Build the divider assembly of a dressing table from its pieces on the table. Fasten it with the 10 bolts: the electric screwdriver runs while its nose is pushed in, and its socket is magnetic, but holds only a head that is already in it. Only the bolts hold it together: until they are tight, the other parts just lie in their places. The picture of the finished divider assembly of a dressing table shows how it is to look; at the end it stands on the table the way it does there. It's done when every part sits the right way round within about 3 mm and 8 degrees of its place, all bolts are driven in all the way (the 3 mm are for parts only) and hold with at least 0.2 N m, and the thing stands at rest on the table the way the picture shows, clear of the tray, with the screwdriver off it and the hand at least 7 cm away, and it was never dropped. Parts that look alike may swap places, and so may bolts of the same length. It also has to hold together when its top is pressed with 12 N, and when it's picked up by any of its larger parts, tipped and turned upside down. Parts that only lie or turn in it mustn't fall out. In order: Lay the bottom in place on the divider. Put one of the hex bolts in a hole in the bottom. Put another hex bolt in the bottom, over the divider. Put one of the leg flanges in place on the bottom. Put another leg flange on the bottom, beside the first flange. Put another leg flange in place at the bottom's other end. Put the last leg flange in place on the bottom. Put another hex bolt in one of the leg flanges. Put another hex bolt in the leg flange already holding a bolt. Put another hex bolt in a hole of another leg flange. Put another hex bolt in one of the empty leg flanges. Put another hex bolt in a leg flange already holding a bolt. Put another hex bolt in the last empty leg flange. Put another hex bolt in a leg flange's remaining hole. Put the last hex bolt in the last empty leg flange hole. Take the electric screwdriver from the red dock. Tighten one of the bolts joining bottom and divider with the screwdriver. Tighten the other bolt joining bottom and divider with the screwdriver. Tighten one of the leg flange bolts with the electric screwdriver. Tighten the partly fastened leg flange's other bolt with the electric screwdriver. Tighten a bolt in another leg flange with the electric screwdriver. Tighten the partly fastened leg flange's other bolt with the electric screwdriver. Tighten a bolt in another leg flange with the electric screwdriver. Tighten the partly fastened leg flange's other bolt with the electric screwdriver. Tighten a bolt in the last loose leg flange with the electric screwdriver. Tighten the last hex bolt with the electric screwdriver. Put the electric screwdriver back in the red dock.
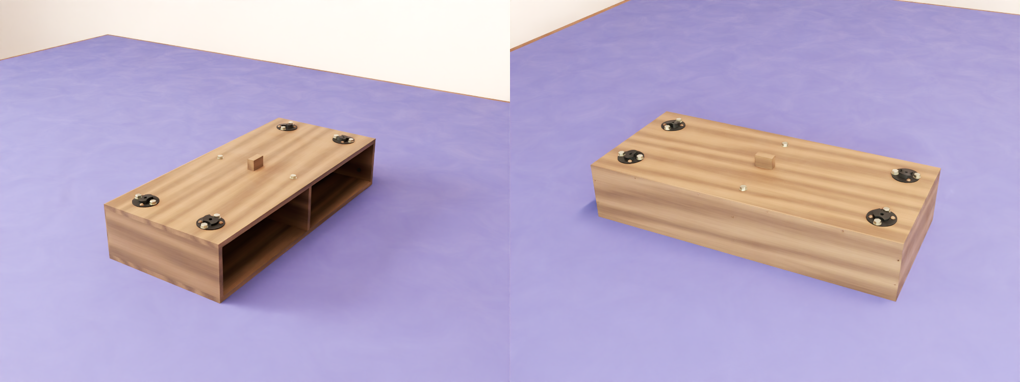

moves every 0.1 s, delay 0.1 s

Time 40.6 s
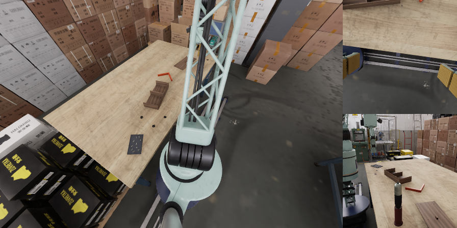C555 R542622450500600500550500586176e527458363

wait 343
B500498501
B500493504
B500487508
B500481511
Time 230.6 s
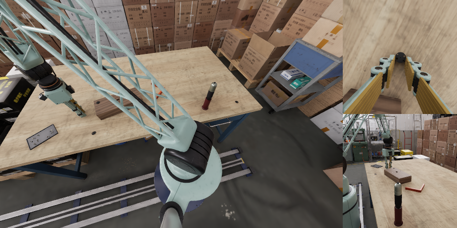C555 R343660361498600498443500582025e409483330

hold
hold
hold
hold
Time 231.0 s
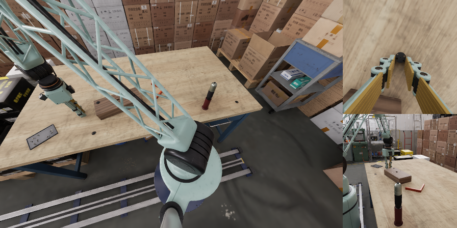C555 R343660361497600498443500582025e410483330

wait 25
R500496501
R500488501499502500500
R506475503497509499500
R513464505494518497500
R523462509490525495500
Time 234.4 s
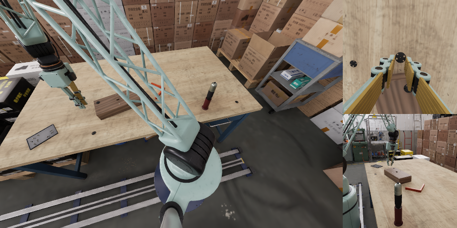C555 R356640366500598483488517598025e425473336

R542486517482531488500
R541489517481531487500
R542492518480530487500
R542495518479529487500
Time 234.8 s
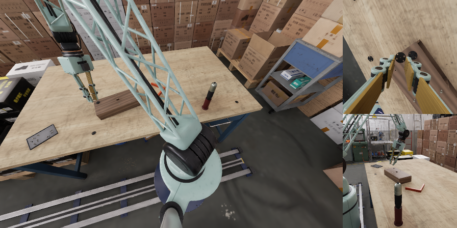C555 R374634373501592460536537585025e435474351

R541497517478528487500
R540498517477528486500
R539499517475527487500
R538500517474525487500
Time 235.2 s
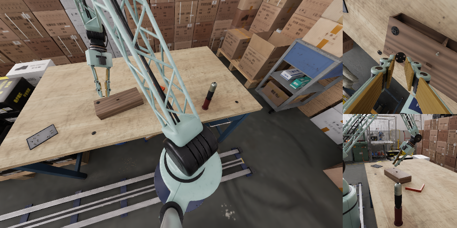C555 R391632380493576436574547548025e445481370

R536502517473524488500
R535504518472524488500
R534506521471523489500
R533509519470521490500
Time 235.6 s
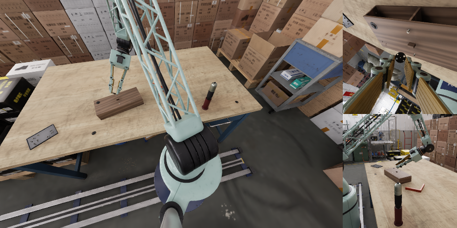C555 R405632386480556419590543507025e457495393

R533511514468519490500
R529513509468516491500
R524516507470514493500
R516517504476510495500
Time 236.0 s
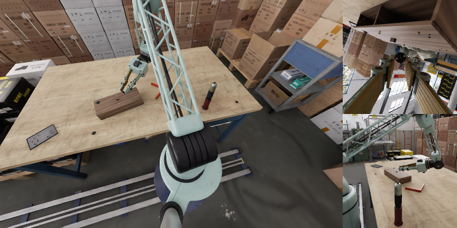C555 R419636393458520411590518461025e471516414

R510516502482506497500
R504514500489503498500
R502511500
R501506500
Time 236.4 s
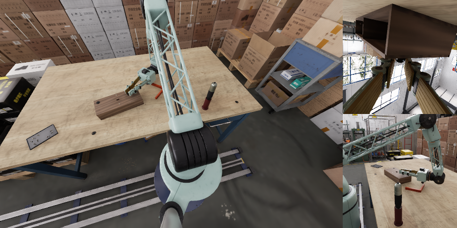C555 R424643394449498414586501449025e477535425

R500502500
hold
hold
hold
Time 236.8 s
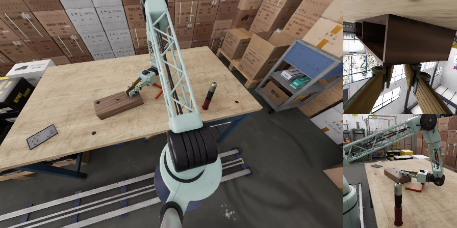C555 R424644394449498414586500449025e477537426

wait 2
R500501500
hold
R500502500
hold
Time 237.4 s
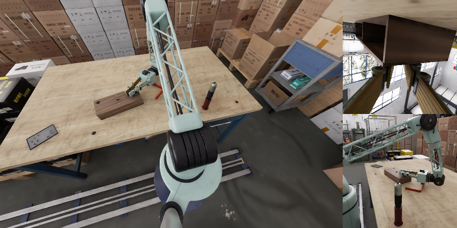C555 R424644394449498414586500449025e477537426

R500502500
hold
R500501500
R500500500
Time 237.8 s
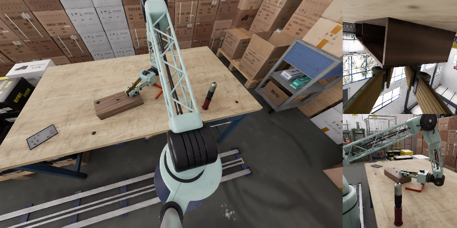C555 R425645394449498414586500449025e477537426

hold
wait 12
R500500500500500500514
R500500500500500500513
hold
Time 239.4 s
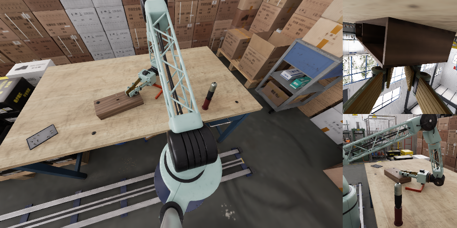C555 R425645394449498414586500449025e477537426

hold
hold
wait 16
R500500500500500500508
R501494500502499500500
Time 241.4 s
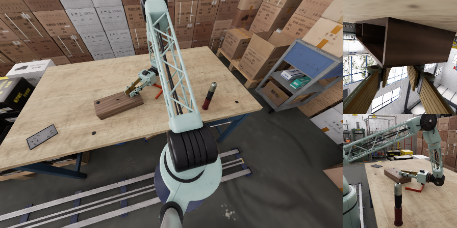C555 R425645394449498414586500449038e477537426

R501487500505498501500
R500483500515495503500
R500486500525492505500
R500488498532489507500
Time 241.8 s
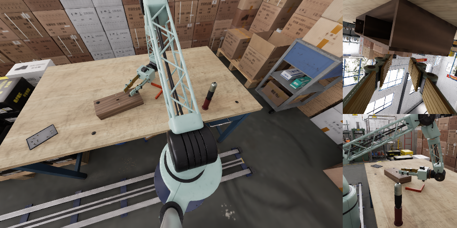C555 R425640394453508412588510453046e477529423

R500491499534486508500
R500493499534483508500
R499494500533481508500
R499495499532479508500
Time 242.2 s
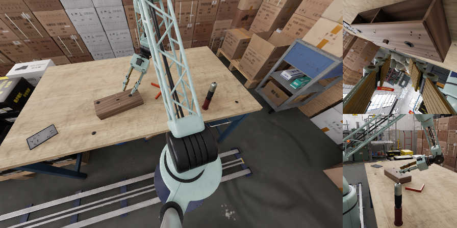C555 R425637394467544417591538484046e473504406

R499496499531478508500
R499496498529476508500
R499497498528474507500
R499498498527473507500
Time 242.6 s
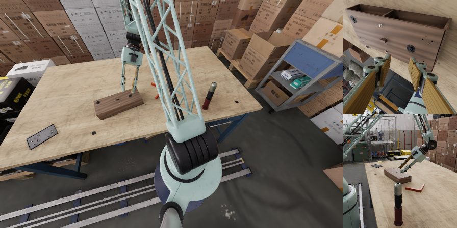C555 R425635393483573434582547531046e468483386

R500498499525472507500
R500499499523471507500
R499500499522470506500
R499501499521468506500
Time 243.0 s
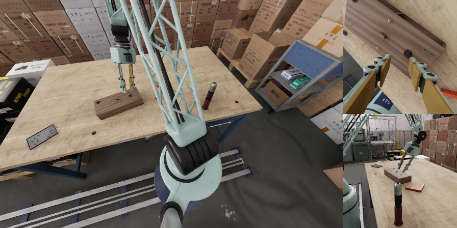C555 R424635393496590458554538575046e465469366

R498502499520468506500
R499503498519468505500
R500502498517468505500
R499503499514472504500
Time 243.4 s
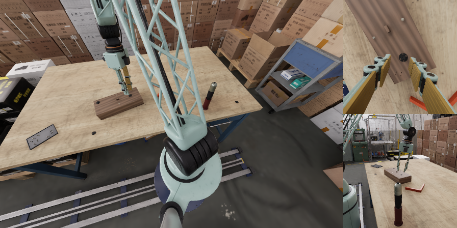C555 R424636393501599483509516598046e464460351

R500504499511477503500
R500505499508483501500
R500504499506489501500
R499502500503495500500
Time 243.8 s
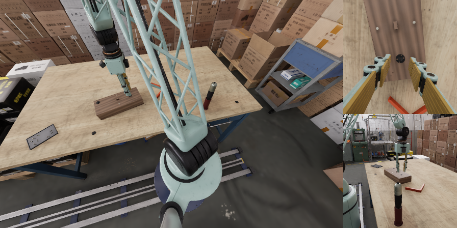C555 R423637393500600497479503598046e464456343

R501500499501498500500
R500500500
hold
hold
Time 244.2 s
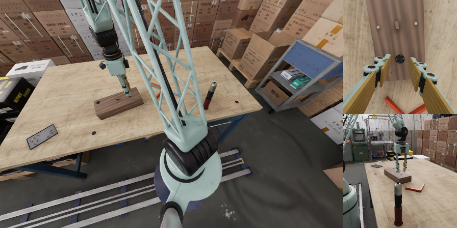C555 R423638392500600500474500597046e464455341

hold
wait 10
R500502500500501500474
R501506500500505500500
R501510500500508500500
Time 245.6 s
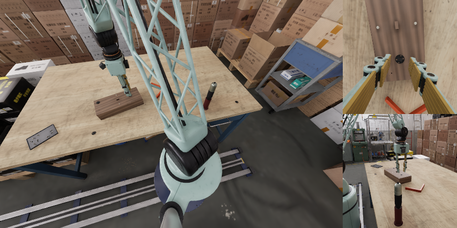C555 R423638392500600500475500597046e463455342

R501512501500509500500
R500512501500508500500
R500510500500505500500
R500507500
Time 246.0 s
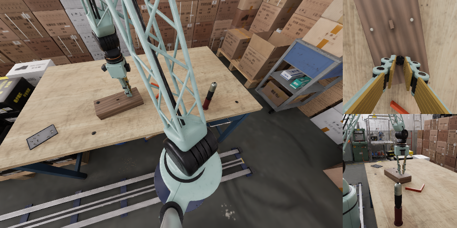C555 R424643392500600499487501599020e461458345

R500505500500501500500
R500504500
hold
R501501500
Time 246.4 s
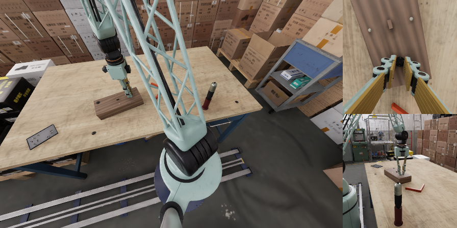C555 R424645392500600499489501599020e460459346

hold
hold
R500501500
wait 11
R500501500500500500490
R500501500500500500490
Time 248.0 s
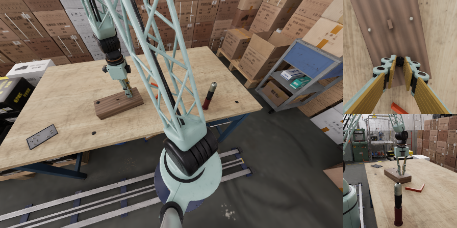C555 R424645392500600499489501599020e460459346

R500501500500500500490
R500501500500500500493
hold
hold
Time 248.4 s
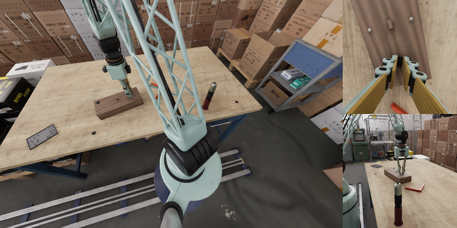C555 R424645392500600499489501599013e460459346

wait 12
R498495499500499500500
R494489498500497500500
R483487491500494500500
R470490484500491500500
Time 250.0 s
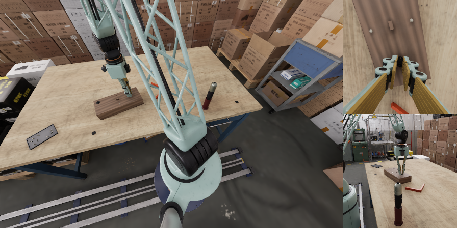C555 R423643392500600500487500599013e461458345

R461493477500490500500
R458495472500490500500
R457497470499490501500
R458499469499491502500
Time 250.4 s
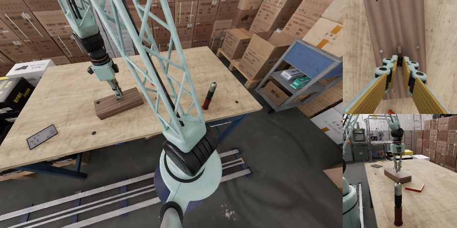C555 R408640383502600501473500596013e453457337

R461500467498491502500
R463501465498490502500
R465502465498490502500
R468503467498490502500
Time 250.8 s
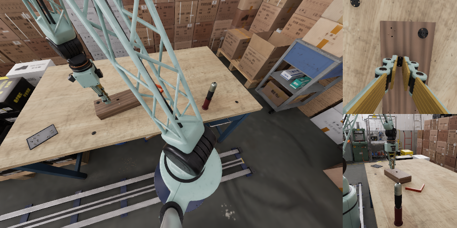C555 R391639370502600501460500592013e444458329

R474505473498491502500
R479507480499493501500
R486508489499495501500
R494508496499497501500
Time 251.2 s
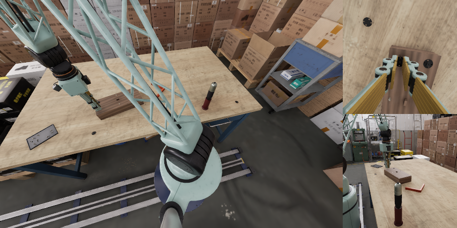C555 R379641358501600501449500586013e437461323

R499506499
hold
hold
hold
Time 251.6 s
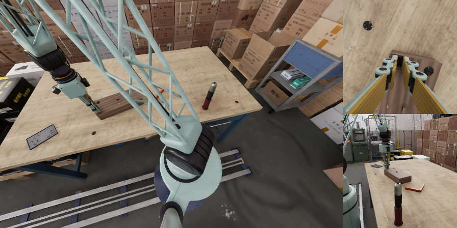C555 R378644357500600500446500584013e435462324

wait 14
R501500501
R503501502
R504501503
R505501504
